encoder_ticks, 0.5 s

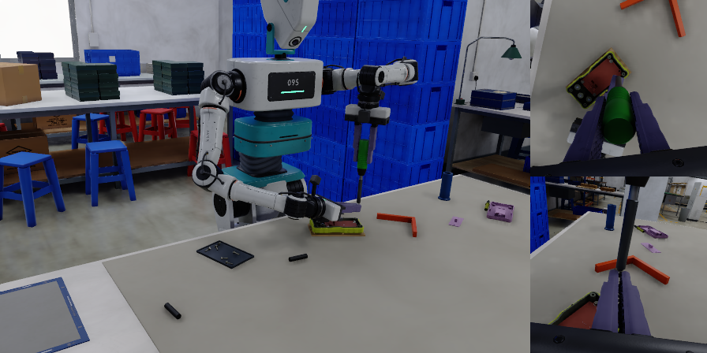R joints 24 23 -44 79 -68 56 -89, 435 60 853, 0 98 -21, 100 0 0, 3. L joints 101 25 -93 99 -79 90 11, 436 70 1019, 0 -1 -100, 88 47 -1, 32. Torso joints 391. Base. Camera 1413 -984 1401, -78 54 -31, 56 83 3
2325,2307,1550,2951,1278,2682,1034,3,3200,2331,994,3171,1145,3077,2177,32,391,0,0,2048

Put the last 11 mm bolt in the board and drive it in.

2321,2301,1556,2944,1289,2687,1020,3,3183,2332,1016,3177,1130,3093,1840,0,391,0,0,2048
